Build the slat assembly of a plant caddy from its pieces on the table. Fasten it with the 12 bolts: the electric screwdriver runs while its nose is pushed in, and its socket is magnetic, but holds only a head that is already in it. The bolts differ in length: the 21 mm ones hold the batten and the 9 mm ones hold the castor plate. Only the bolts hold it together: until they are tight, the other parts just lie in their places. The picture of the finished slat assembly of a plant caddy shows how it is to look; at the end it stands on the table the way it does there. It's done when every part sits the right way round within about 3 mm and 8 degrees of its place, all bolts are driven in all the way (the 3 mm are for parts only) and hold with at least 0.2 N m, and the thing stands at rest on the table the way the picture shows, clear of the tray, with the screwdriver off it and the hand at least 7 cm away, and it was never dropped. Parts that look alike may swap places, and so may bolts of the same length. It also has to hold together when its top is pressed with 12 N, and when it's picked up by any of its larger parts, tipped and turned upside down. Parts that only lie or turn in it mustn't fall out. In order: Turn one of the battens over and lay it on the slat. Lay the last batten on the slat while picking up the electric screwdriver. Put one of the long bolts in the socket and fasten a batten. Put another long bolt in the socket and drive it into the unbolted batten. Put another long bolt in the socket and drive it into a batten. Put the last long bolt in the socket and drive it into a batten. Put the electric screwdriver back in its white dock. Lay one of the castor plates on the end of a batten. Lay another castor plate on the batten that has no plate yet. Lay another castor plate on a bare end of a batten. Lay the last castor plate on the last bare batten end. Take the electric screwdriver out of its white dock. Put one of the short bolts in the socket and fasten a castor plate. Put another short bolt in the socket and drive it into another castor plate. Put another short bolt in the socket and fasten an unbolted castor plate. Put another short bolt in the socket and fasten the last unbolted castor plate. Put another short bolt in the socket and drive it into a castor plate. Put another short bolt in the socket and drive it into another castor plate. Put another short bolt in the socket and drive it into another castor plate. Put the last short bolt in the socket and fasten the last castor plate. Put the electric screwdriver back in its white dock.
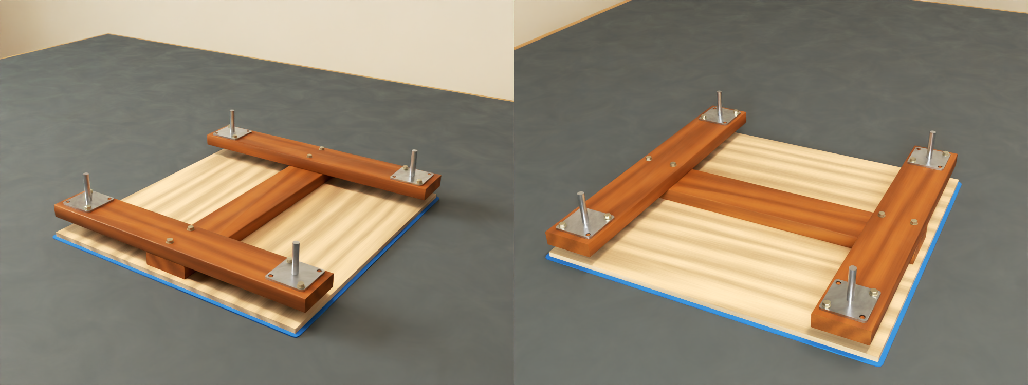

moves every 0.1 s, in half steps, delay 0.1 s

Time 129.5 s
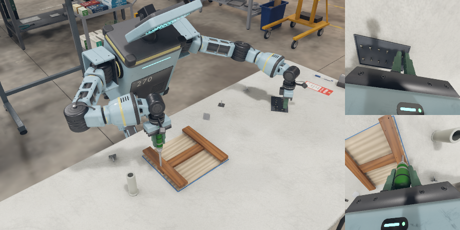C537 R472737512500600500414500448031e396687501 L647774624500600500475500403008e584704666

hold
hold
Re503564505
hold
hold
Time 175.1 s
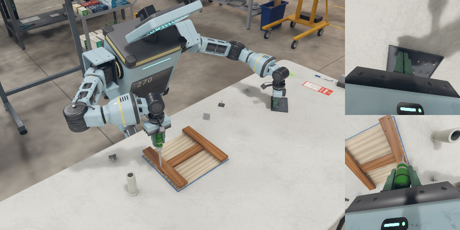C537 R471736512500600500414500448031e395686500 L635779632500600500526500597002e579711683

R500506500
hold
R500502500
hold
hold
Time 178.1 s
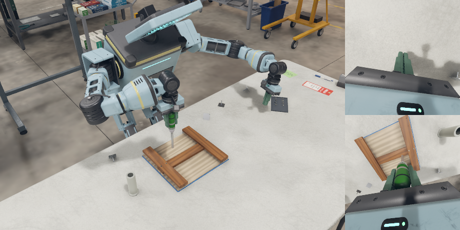C537 R488716523500600500414500448031e416676501 L613762615476596485451501587002e579710684

R578464547 L413484429515420546500
R577470549 L412490433518422550500
R580464547e576454538 L414488434522424551500
R578464547e572448545 L412486433527428554500
R574466544 L412486433530432557500
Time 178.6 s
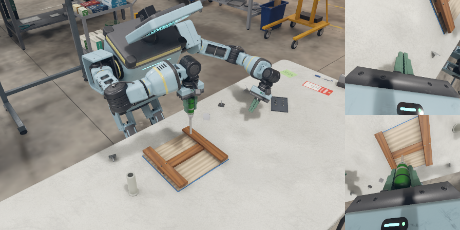C537 R510707536499600500414500448031e439667509 L588759595451582471413459529002e578717679

R562478536501500498500 L414484432534434559500
R536512519 L409492434540438560500
R515516507 L414482432542442561500
R504510501 L412484431543448564500e491536468
R500502500e500498500 L414484434547452565500
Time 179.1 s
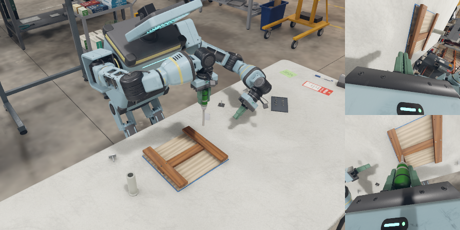C537 R523704544500600500414500449031e452664518 L567755578433563461445423468002e575724671

L415482436548456567500
L416478434550460568500
L414488434554466569500
L418484433554472569500
L418484435554478569500
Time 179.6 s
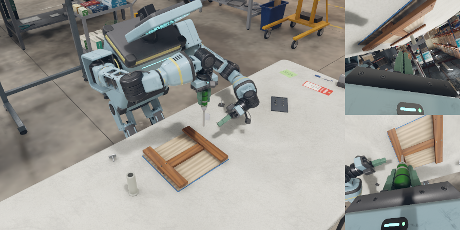C537 R523705544500600500414500449031e452664518 L541750557419533452523442422002e570733660

L425486444550482561500
L443488455541488550500
L463490472527494534500
L483496488512498514500
L497500497503500503500
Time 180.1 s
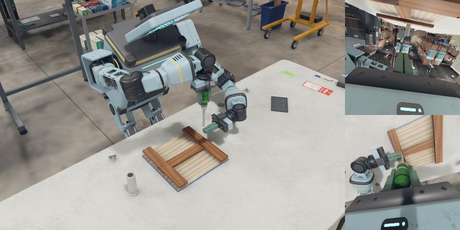C537 R523705544500600500414500449031e452664518 L523747543415509449551498414002e562741648

hold
hold
hold
hold
R500502500500496500500
R499508498500482500500
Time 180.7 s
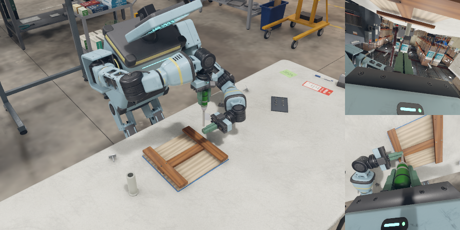C537 R523705544500600500414500448031e452664518 L523747543414509449551500414002e562741648

R497514495500470500500
R499512498500466500500
R500508500500466500500 L500498500
R500504500500466500500
R498502499500466500500
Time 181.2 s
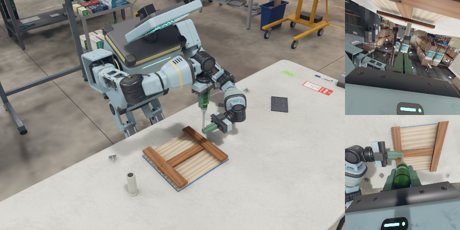C537 R523708543500600500433500426031e452666517 L523747543414509449551500414002e562741648

R498502499500466500500
R500500500500470500500
R500500500500484500500
hold
hold
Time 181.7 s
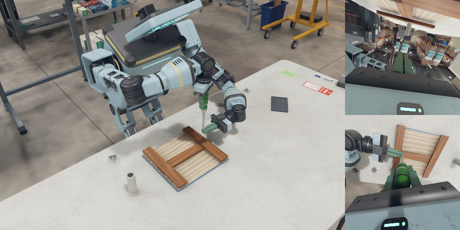C537 R523709543500600500452500412031e452668517 L523747543414509449551500414002e562741648

hold
hold
hold
hold
R500500500
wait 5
Re506522500 Le508502502
R499500502500518500500
R499502502500550500500
R502498501500572500500
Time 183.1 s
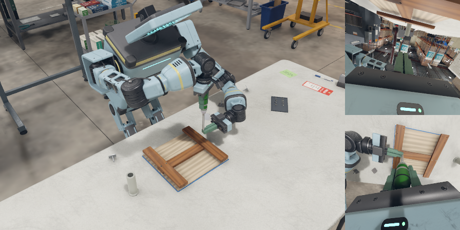C537 R523710543500600500447500415031e452671516 L523747543414509449551500414002e563741648

R500502500500578500500
R500500500500580500500
R500500500500580500500
R500500500500580500500
R499500502500578500500
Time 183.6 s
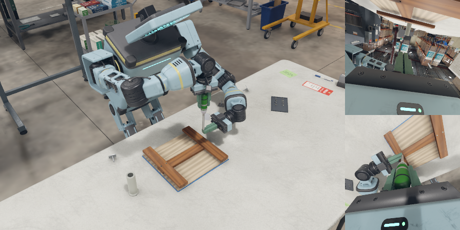C537 R523709543500600500406500465031e452669517 L523747543414509449551500414001e563741648

R500500500500578500500
R500500500500568500500
R500502500500536500500
R500500500500502500500
R500500500500476500500
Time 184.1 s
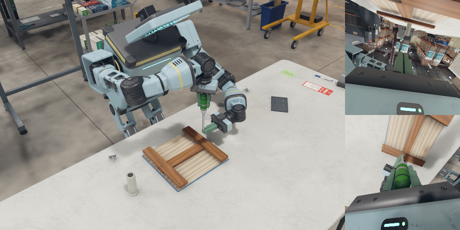C537 R523710543500600500405500532031e452668517 L523747543414509449551500414002e563741648

R499500502500468500500
R499502502500478500500
hold
hold
R500500500
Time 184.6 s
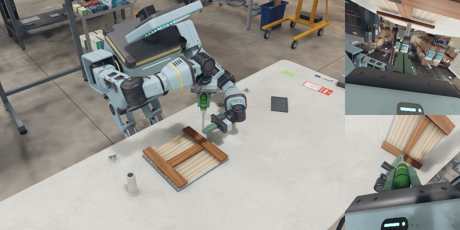C537 R523710544500600500401500515031e452669516 L523747543415509449551500414001e563741648

Re504514499
hold
R500500500
R500496500
L499502502500500500514
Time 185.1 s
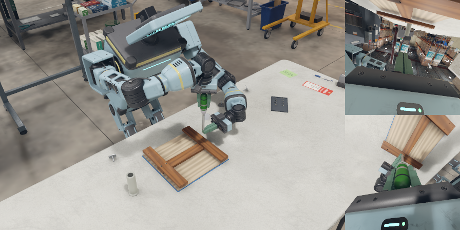C537 R523710543500600500401500515031e453671516 L523747543415509449551500414001e563741648

L499502502500500500507
R500496500
R500484500e497478503
R500472500e496462507
R500468500 Le498498499
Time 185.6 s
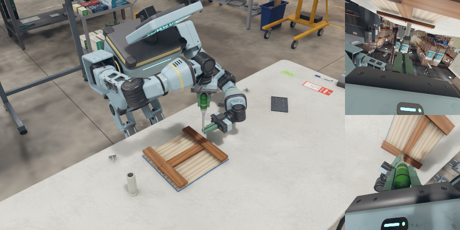C537 R523709544500600500401500515031e452669517 L523747543415509449551500414005e563741648

R500474500e501480504
R500486500
hold
hold
hold
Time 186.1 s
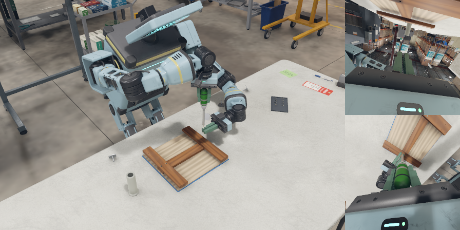C537 R523703544500600500401500515031e452664518 L523747543415509449551500414005e563741648

hold
hold
R499498502500498500500 L505500504500500500503
R499498504500490500500 L521498513
R500506508500474500500 L541494523499500498506
R498528514500454500500 L558486537496500486500
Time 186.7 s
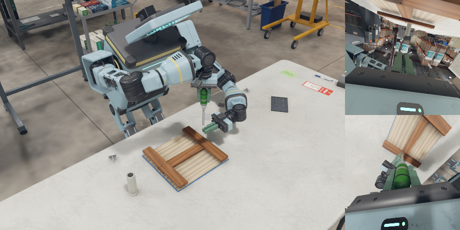C537 R523703544500600500401500512031e452664518 L525747544415509449551500414006e564741649

R497550518499440502500 L565478547493504469509
R496558520499432502500 L564468551487510446500
R498562520500436500500 L563464553483516432509
R500570515500454500500 L564462557485522426500e551416532
R500572508502476501500 L566460558487526427509
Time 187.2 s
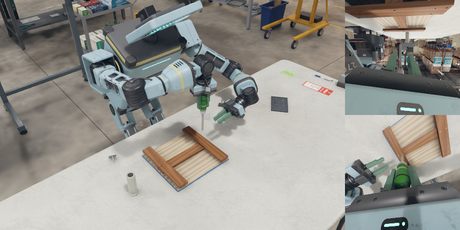C537 R523714548500600500407500464031e453672517 L540741555418531451544478413028e575728659

R499562504502490501500 L568456559489532428500
R500546500500498500500 L568458559492538431509
R500520500 L568456557498542432500
L570456559501544435509
L571454562505548437500
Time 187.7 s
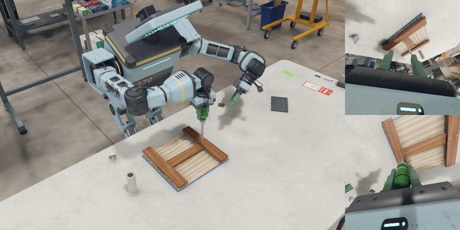C537 R523731549499600500414500449031e453680516 L560728573447579469486456411048e583708664

L573454562510552440508
L570454559515552444500e512432502
L563456553517548451505e509418511
L552464543516540463500e505430512
L534476531514528475500e501452509
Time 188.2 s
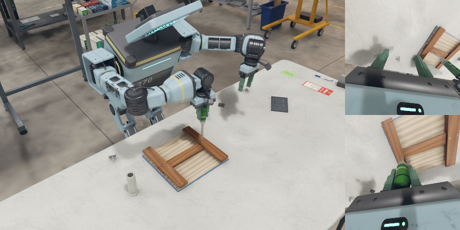C537 R522730549499600500414500449031e453680516 L579716590489599493430487429070e587690665

L516490515508514488500
L505494504
hold
hold
hold
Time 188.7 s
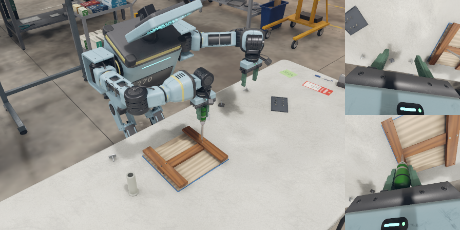C537 R522730549499600500414500449031e453680516 L584713594499600500421500439070e587684667

hold
R499502504
R498506508
R498508508
R499506504
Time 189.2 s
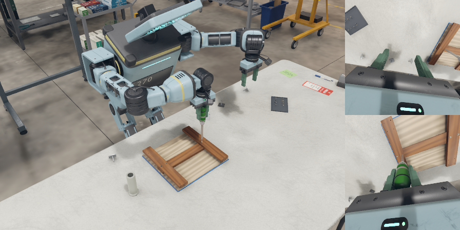C537 R522732550499600500414500449031e453680516 L583713594499600500421499439070e587684666

R499504502
R500504500
hold
R500502500
hold
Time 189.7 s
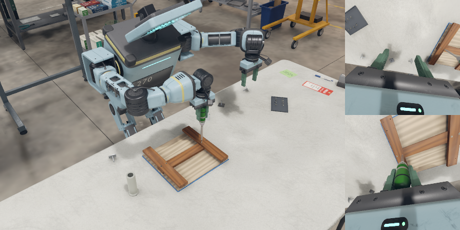C537 R522733551499600500414500449031e453681516 L583712594499600500421499439070e587684666

hold
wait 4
R501500498
hold
hold
R502500501
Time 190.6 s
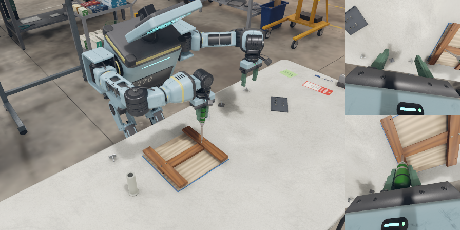C537 R522733551499600500414500449031e453681516 L583713594499600500421499439070e587684666

hold
R499500502
R498498501
hold
R498500499
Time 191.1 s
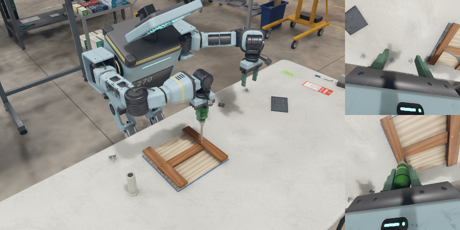C537 R522733551499600500414500449031e453681516 L583712594499600500421499439070e587684666

R499500498
R499502498
R501502498
R502502499
R502500501
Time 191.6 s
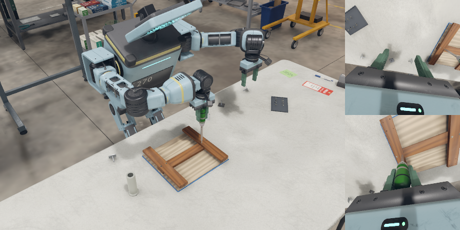C537 R522733550500600500414500449031e453681516 L583712594499600500421499439070e587684666

R501500502
R499500502
hold
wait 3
R500500500
R500506500
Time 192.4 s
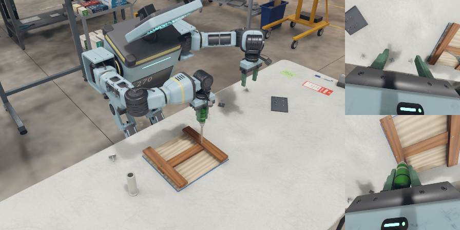C537 R522734551499600500414500449031e453682516 L583713594499600500421499439070e587684666

R500512500
R500514500
R500514500
R500516500
R500516500
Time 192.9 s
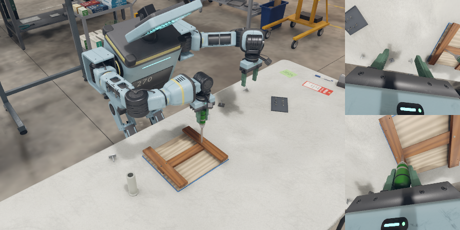C537 R522736551499600500414500449031e453683516 L583712594499600500421499439070e587684666

R500512500
hold
hold
hold
hold
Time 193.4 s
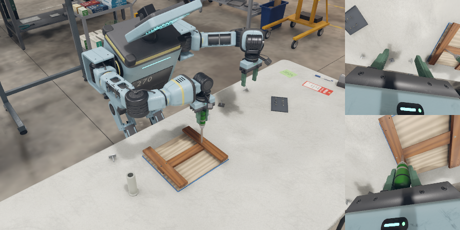C537 R522737551499600500414499449031e453684516 L583713594499600500421499439070e587684666

hold
R500508500
hold
Re498538499
hold
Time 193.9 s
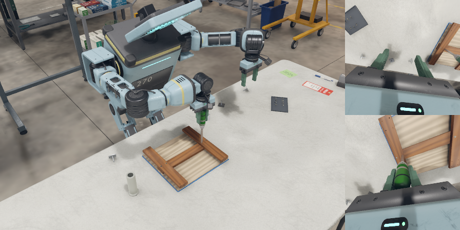C537 R522737551499600500414499449031e454684516 L583712594499600500421499439070e587684666

hold
hold
hold
hold
hold
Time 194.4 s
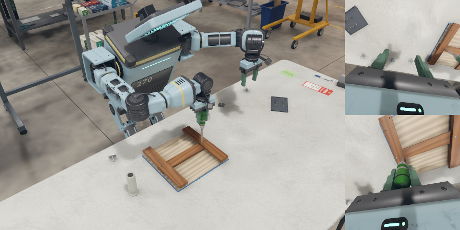C537 R522737551499600500414499449031e454688516 L583712594499600500421499439070e587684666

hold
R500508500
hold
R500510500
hold
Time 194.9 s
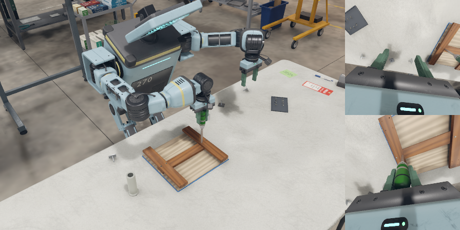C537 R522738551499600500414499449031e454688516 L583712594499600500421499439070e587684666

hold
hold
hold
hold
hold
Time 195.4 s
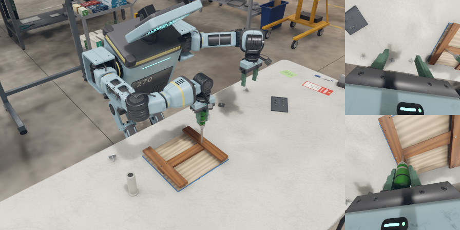C537 R522738551499600500414499449031e454688516 L583712594499600500421499439070e587684666

R500510500
hold
hold
hold
hold
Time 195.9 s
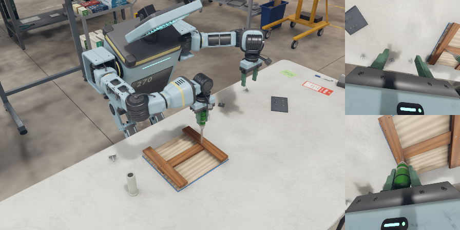C537 R522738551499600500414499449031e454688516 L583712594499600500421499439070e587684666

hold
hold
R500510500
hold
hold
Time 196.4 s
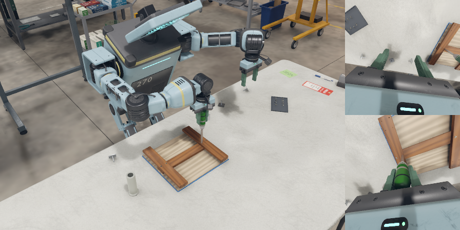C537 R522738551499600500414499449031e454688516 L583712594499600500421499439070e587684666

hold
hold
hold
hold
R500508500
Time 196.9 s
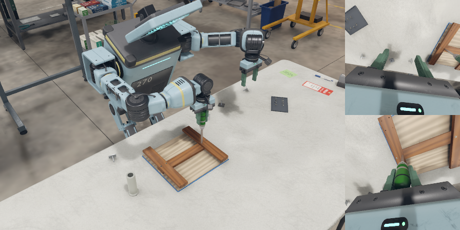C537 R522738551499600500414499449031e454688516 L583712594499600500421499439070e587684666

R500510500
hold
hold
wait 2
R500506500
R500492500
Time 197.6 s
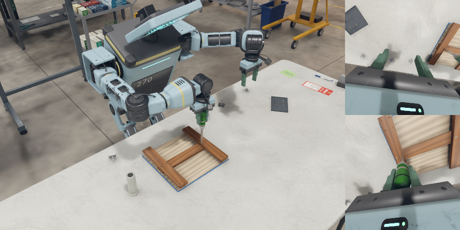C537 R522739551499600500414499449031e454688516 L583712594499600500421499439070e587684666

R503480503
R515482513
R526486523
R526496523
R521502515
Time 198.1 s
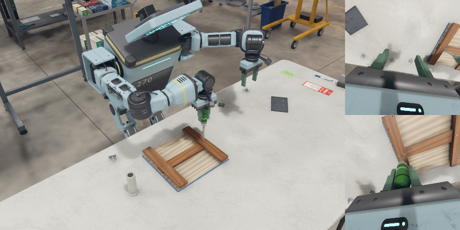C537 R525735553499600500414500449031e457687519 L583712594499600500421499439070e587684666

R510504507
hold
R500498500
hold
hold
hold
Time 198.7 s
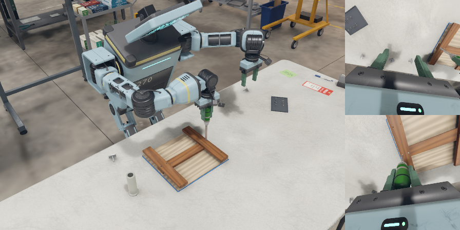C537 R528736555499600500414500449031e459687521 L583712594499600500421499439070e587684666

R500500500
R502504501
R502506501
R500506500
hold
R500502500
